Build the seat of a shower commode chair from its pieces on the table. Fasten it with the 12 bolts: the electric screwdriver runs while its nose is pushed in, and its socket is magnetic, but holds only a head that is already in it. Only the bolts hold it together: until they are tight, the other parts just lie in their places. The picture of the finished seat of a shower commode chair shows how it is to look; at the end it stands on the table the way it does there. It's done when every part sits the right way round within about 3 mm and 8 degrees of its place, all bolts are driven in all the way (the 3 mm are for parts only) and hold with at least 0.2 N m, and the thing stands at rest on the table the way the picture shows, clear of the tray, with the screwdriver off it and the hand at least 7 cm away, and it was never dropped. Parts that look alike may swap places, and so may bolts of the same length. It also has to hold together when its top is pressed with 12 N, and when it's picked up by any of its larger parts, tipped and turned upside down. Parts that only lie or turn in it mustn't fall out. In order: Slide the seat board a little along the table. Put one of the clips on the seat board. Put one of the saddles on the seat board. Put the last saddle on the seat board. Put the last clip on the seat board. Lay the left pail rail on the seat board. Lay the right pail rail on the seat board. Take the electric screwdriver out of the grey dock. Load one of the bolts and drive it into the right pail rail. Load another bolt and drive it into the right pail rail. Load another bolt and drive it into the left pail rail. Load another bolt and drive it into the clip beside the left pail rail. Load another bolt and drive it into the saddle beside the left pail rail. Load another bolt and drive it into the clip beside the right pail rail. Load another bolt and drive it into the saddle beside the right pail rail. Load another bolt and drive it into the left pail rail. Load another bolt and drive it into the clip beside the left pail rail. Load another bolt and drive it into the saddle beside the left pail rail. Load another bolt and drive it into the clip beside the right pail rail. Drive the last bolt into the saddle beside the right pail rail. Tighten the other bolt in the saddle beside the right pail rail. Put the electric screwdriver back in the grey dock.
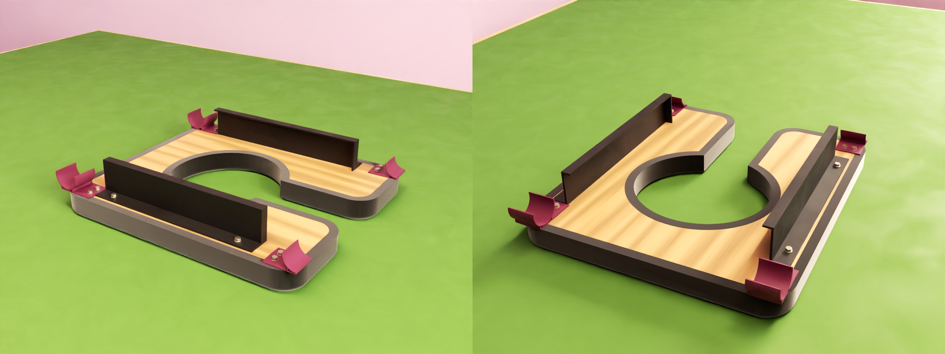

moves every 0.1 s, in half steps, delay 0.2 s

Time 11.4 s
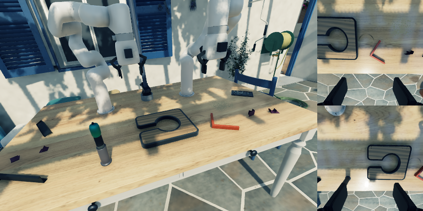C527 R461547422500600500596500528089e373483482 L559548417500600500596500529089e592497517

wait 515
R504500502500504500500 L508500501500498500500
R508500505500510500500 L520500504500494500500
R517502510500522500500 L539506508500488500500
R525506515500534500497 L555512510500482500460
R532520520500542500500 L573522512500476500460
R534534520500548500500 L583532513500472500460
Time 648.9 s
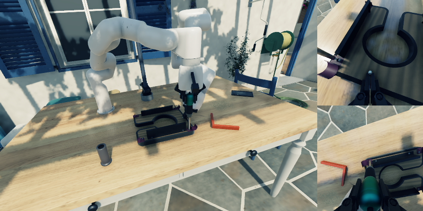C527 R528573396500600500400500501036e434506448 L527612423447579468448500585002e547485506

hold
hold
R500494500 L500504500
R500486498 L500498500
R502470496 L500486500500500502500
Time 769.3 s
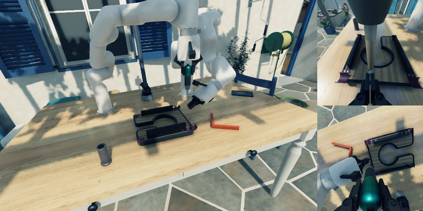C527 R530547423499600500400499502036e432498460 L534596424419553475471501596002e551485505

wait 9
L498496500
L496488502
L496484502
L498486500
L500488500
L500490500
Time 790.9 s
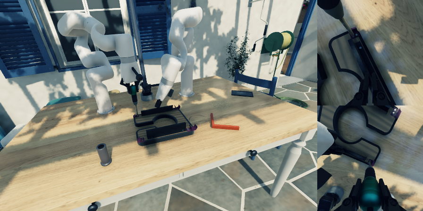C527 R456573441500600499421499439036e373487503 L489602447460591509523500597007e543482518

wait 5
R500500500
R500504500
R500506500
hold
R500500500
R500500500
R500500500
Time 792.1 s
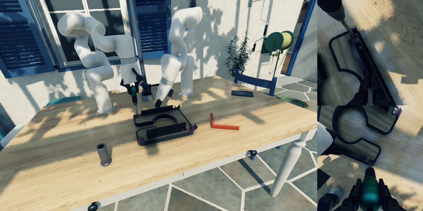C527 R456574441500600499421499439036e373487503 L489602447460591509523500597007e543482518

R500500500
hold
R500500500
hold
hold
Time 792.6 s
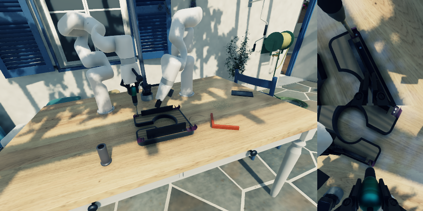C527 R456574441500600499421499439036e373487503 L489602447460591509523500597007e543482518

hold
hold
hold
R500500500
R500502500
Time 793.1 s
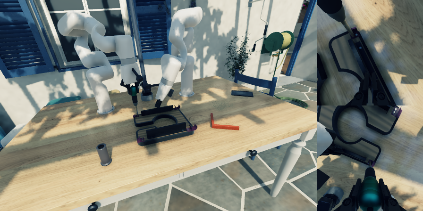C527 R456574441500600499421499439036e373487503 L489602447460591509523500597007e543482518

R500504500
R498506502
R498510502
R498512502
R498512502
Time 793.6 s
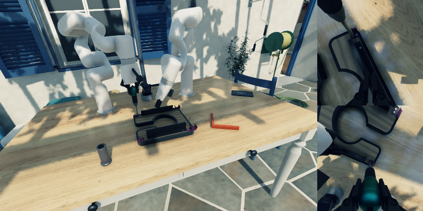C527 R456575441500600499421499439036e373487503 L489602447460591509523500597007e543482518

hold
R498508502
R498510502
hold
hold
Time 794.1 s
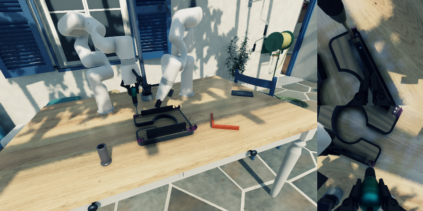C527 R456576441500600499421499439036e373487503 L489602447460591509523500597007e543482518

hold
R496510502
hold
R498510502
hold
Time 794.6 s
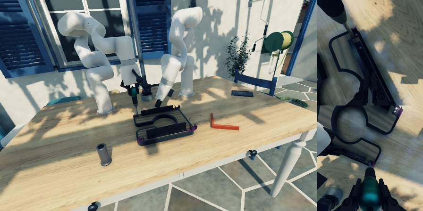C527 R456576441501600499421500439036e373487503 L489602447460591509523500597007e543482518

hold
R496510502
hold
hold
R498510502
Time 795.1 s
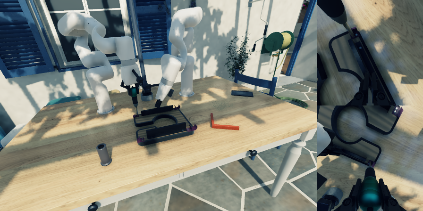C527 R456576441500600499422500438036e373487503 L489602447460591509523500597007e543482518

hold
hold
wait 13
R496508502500498500500
R498504502
R498502500500496502500
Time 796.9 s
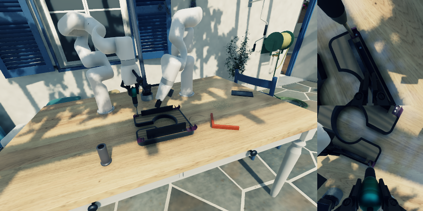C527 R456576441500600499421499438036e373487503 L489602447460591509523500597007e543482518

R500498500500494502500
R498494500
R498490500500496500500
R500486500
R502484500
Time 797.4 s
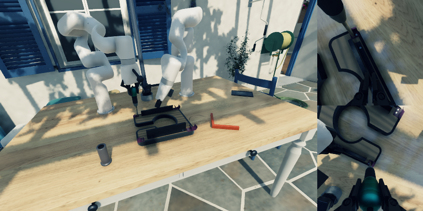C527 R456575441501600499424500435036e372487503 L489602447460591509523500597007e543482518

hold
R500496498
hold
R500496500
hold
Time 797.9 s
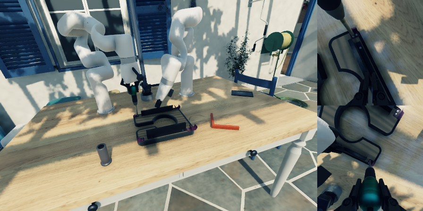C527 R456573441500600499424499435036e372487503 L489602447460591509523500597007e543482518

hold
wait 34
R500490500 L500498500
R500478502 L502490500
R500460504 L506474501
R496448504 L512462499
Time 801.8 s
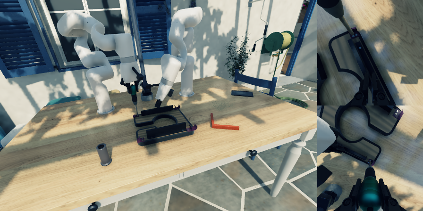C527 R456571441500600499424499435036e372487504 L489602447461591510523500597007e543482518

R495438493 L527454497500500498500
R490440479 L545454497499500494500
R485452456 L567458497499500492500e535498544
R479466435 L585464497499500490500
R475480419 L597466497499500490500
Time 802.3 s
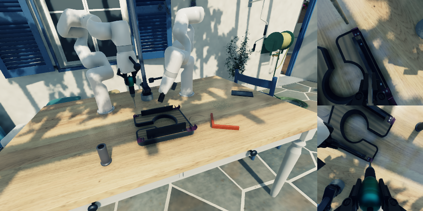C527 R453557435500600499424499435036e371488505 L501590447464593508523500597007e550481529

R474484411 L597468499499502488500
R471486402 L603468497499500488500
R473486402 L601468499497500488540
R472488404 L603468497497500488540
R470488404 L601470499500500486540
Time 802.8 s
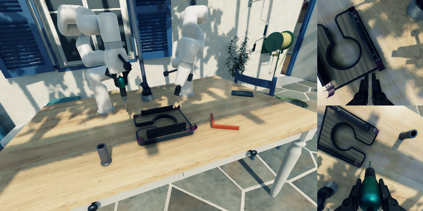C527 R446553410500600500424500435036e379484496 L527581446474596505523501597009e556483540

R471488402 L599468499500500486540
R472488404 L597470499497502488538
R472488406 L599468497497500488500
R470488406 L601470497499500488500
R472492408 L603466493499500488500
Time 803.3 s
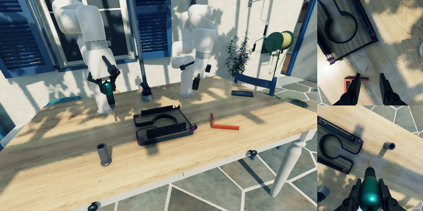C527 R438550384500600499424500435036e389481481 L554573446485599503523500597054e556484547

R473498413 L601468495499500488500
R475506419 L601468495498500486500
R475516433500500498500 L599470497497500488500
R487520452 L589472498497500490500
R490522467 L579474499499500490500
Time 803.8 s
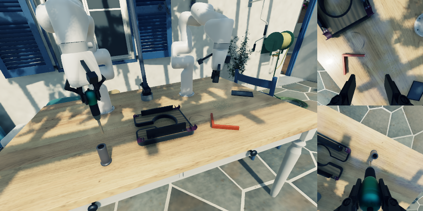C527 R431552363501600500424500435036e397483466 L581564445495600501523501597060e555484546

R496518483 L553482498501500492500
R497512494 L536488498501500494500
L518496500
L506498499
R502496500 L500500500
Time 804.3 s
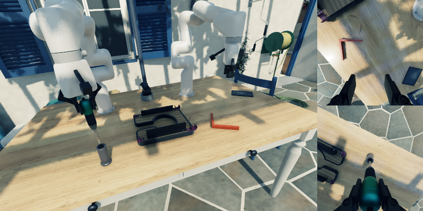C527 R430556360501600500424500435036e398485462 L591561445500600501523500597060e555483544

hold
hold
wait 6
R500500500
R500504500
R500512500
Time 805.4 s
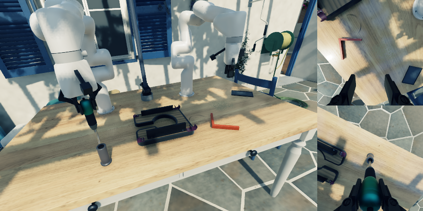C527 R430556360501600499424500435036e398485462 L591561445500600501523499597060e555483544

R500520500
R500530500
R500538500
R500546502
R500552500
